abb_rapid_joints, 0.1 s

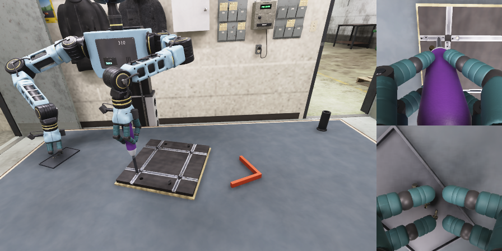R joints 54 67 -93 112 -126 65 22, 375 -307 9, 7 -10 -99, -83 -55 0, 6, tips 19 -11 109, 19 11 109, -19 11 109, -19 -11 109. L joints 89 27 -97 71 94 -82 28, 560 144 187, -3 -3 -100, -97 26 3, 8, tips 21 12 130, 19 -12 130, -19 -6 128, -19 7 128. Torso joints 731. Base. Camera 1162 385 548, -89 -4 -46, -2 100 -5
T_ROB_R: MoveAbsJ [54.2,67.2,-93.4,111.9,-126.2,65.0,22.1], vmax, fine, tool0;
T_ROB_R: g_MoveTo 5.8;
T_ROB_R: Set_thumb [18.6,-11.3,108.8];
T_ROB_R: Set_index [18.6,10.8,108.9];
T_ROB_R: Set_middle [-18.6,10.8,109.3];
T_ROB_R: Set_ring [-18.6,-11.1,109.3];
T_ROB_L: MoveAbsJ [88.8,27.3,-97.5,70.7,93.9,-82.3,28.2], vmax, fine, tool0;
T_ROB_L: g_MoveTo 8.0;
T_ROB_L: Set_thumb [20.9,11.8,129.8];
T_ROB_L: Set_index [18.6,-12.4,129.6];
T_ROB_L: Set_middle [-18.6,-6.4,128.2];
T_ROB_L: Set_ring [-18.6,6.5,127.9];
Set_torso [731.1];
Set_base [0.0,0.0,0.0];

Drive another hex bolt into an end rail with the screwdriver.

T_ROB_R: MoveAbsJ [54.3,66.5,-93.2,110.9,-125.7,65.0,22.1], vmax, fine, tool0;
T_ROB_R: g_MoveTo 5.4;
T_ROB_R: Set_index [18.6,10.6,109.6];
T_ROB_R: Set_middle [-18.6,10.3,109.2];
T_ROB_R: Set_ring [-18.6,-11.2,109.2];
T_ROB_L: MoveAbsJ [88.6,27.2,-97.5,70.6,93.8,-82.1,28.1], vmax, fine, tool0;
T_ROB_L: g_MoveTo 0.0;
T_ROB_L: Set_thumb [18.1,-1.6,123.8];
T_ROB_L: Set_index [18.6,7.5,119.7];
T_ROB_L: Set_middle [-18.6,9.1,119.9];
T_ROB_L: Set_ring [-18.6,-7.4,120.7];
Set_base [0.0,-0.1,0.0];
